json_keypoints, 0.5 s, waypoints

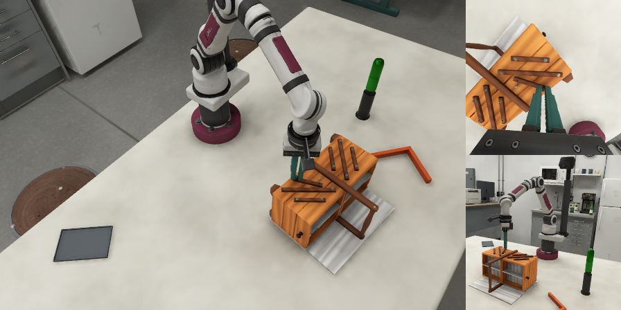R 396 -121 176, -2 1 -100, -82 -57 1, 6. Camera 645 -603 921, -44 45 -78, 77 64 -6
{"arm": {"points": [397.7, -122.0, 295.9, 406.5, -113.9, 175.8, 385.0, -128.8, 176.1]}}

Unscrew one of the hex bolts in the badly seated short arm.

{"arm": {"points": [397.1, -124.7, 294.3, 407.3, -117.5, 174.3, 386.8, -131.7, 174.3]}}
